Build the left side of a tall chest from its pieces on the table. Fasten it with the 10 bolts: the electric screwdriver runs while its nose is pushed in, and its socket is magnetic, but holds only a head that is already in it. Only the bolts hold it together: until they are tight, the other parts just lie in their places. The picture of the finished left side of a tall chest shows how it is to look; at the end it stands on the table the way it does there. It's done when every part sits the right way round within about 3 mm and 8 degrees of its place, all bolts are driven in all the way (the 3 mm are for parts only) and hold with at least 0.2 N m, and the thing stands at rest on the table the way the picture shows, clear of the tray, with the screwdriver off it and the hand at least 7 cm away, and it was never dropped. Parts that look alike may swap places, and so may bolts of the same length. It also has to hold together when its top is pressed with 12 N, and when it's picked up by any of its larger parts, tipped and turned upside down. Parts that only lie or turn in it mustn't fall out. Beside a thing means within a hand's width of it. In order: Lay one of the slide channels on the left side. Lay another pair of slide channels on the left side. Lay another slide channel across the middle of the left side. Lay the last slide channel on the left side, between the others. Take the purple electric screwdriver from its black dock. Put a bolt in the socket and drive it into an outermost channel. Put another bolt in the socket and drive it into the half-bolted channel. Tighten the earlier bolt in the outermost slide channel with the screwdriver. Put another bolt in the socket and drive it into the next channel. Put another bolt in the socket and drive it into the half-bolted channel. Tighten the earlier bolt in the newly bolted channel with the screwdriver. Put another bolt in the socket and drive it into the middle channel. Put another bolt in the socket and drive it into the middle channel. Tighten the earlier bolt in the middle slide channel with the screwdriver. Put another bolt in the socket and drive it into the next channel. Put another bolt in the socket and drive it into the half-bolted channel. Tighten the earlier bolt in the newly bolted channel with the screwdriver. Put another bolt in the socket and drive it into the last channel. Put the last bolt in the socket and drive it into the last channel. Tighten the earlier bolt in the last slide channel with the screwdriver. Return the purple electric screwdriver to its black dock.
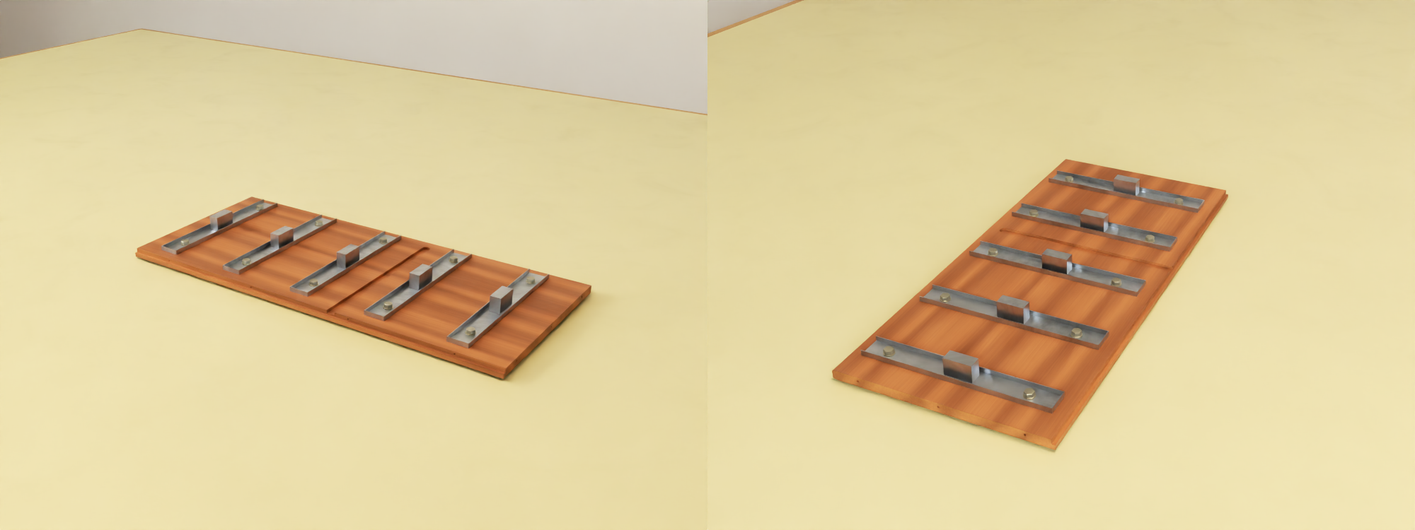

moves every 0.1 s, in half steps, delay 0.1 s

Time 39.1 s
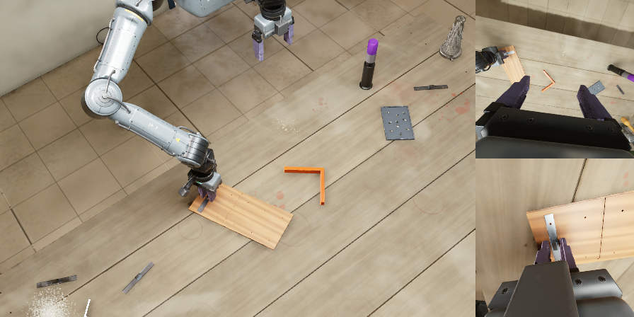C555 R449890488500600501588500453022e389774495 L503786548499600500580501560094e556688596

R498476499
R495454494
R491436489
R482434478
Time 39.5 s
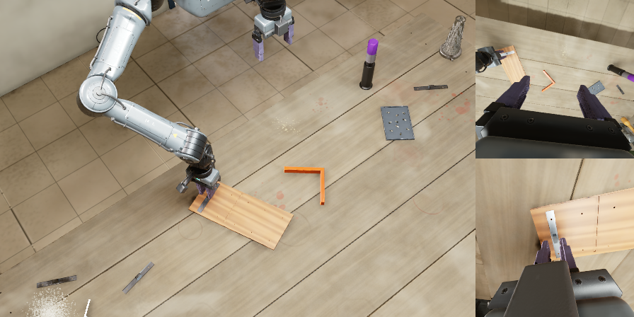C555 R448880487500600501588500453022e385769494 L503786548499600500580501560094e556688596

R473446471499500502500
R478462475
R488478484
R494490492
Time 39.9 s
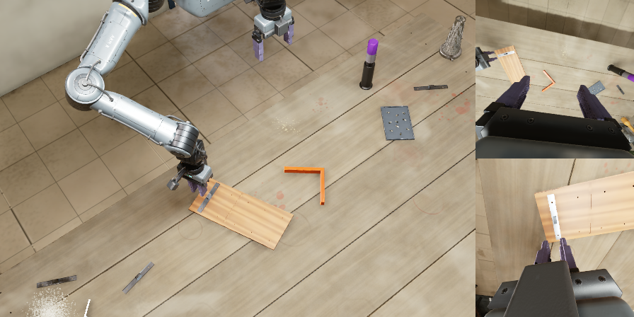C555 R443871482500600500588500453022e380764495 L503786548499600500580501560094e556688596

hold
hold
R500502500
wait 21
B502498500
